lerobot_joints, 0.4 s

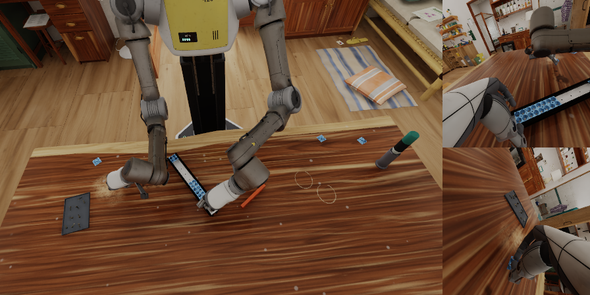R joints 25 -1 3 76 -42 -116 64, 530 -357 24, -44 -4 -90, 14 -99 -3, 0, tips 18 43 123, 19 61 123, 7 48 68, -12 46 60. L joints 43 17 -36 79 66 -68 -10, 653 -20 73, -27 -20 -94, -53 85 -2, 24, tips 15 -23 122, 17 -79 124, 7 -47 80, -11 -44 71. Torso joints 764. Base. Camera 975 4 869, -56 4 -83, 10 99 -2
{"right_j1.pos": 24.6, "right_j2.pos": -0.6, "right_j3.pos": 2.8, "right_j4.pos": 75.7, "right_j5.pos": -42.0, "right_j6.pos": -115.6, "right_j7.pos": 64.4, "right_grip.pos": 0, "right_thumb_x.pos": 18.3, "right_thumb_y.pos": 42.6, "right_thumb_z.pos": 122.6, "right_index_x.pos": 19.1, "right_index_y.pos": 60.7, "right_index_z.pos": 123.5, "right_middle_x.pos": 6.7, "right_middle_y.pos": 48.4, "right_middle_z.pos": 67.5, "right_ring_x.pos": -11.6, "right_ring_y.pos": 46.2, "right_ring_z.pos": 60.4, "left_j1.pos": 43.1, "left_j2.pos": 16.8, "left_j3.pos": -36.4, "left_j4.pos": 79.1, "left_j5.pos": 65.5, "left_j6.pos": -68.5, "left_j7.pos": -10.0, "left_grip.pos": 23, "left_thumb_x.pos": 15.1, "left_thumb_y.pos": -23.1, "left_thumb_z.pos": 122.5, "left_index_x.pos": 17.3, "left_index_y.pos": -78.7, "left_index_z.pos": 123.9, "left_middle_x.pos": 7.1, "left_middle_y.pos": -47.3, "left_middle_z.pos": 80.2, "left_ring_x.pos": -10.7, "left_ring_y.pos": -43.7, "left_ring_z.pos": 70.9, "t1.pos": 763.9, "forward.pos": 0.0, "left.pos": 0.0, "turn_left.pos": 0.0}

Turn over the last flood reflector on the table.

{"right_j1.pos": 28.8, "right_j2.pos": -3.7, "right_j3.pos": 9.2, "right_j4.pos": 66.6, "right_j5.pos": -50.0, "right_j6.pos": -115.5, "right_j7.pos": 59.1, "right_grip.pos": 1, "right_thumb_x.pos": 18.8, "right_thumb_y.pos": 50.9, "right_thumb_z.pos": 119.0, "right_index_x.pos": 20.6, "right_index_y.pos": 52.7, "right_index_z.pos": 119.7, "right_middle_x.pos": 6.7, "right_middle_y.pos": 48.3, "right_middle_z.pos": 67.9, "right_ring_x.pos": -11.1, "right_ring_y.pos": 46.0, "right_ring_z.pos": 60.5, "left_j1.pos": 43.1, "left_j2.pos": 16.8, "left_j3.pos": -36.4, "left_j4.pos": 79.1, "left_j5.pos": 65.5, "left_j6.pos": -68.4, "left_j7.pos": -10.0, "left_grip.pos": 23, "left_thumb_x.pos": 15.5, "left_thumb_y.pos": -23.2, "left_thumb_z.pos": 122.5, "left_index_x.pos": 17.3, "left_index_y.pos": -78.4, "left_index_z.pos": 123.9, "left_middle_x.pos": 7.1, "left_middle_y.pos": -47.3, "left_middle_z.pos": 80.3, "left_ring_x.pos": -10.7, "left_ring_y.pos": -43.7, "left_ring_z.pos": 70.7, "t1.pos": 764.3, "forward.pos": 0.0, "left.pos": 0.0, "turn_left.pos": 0.0}
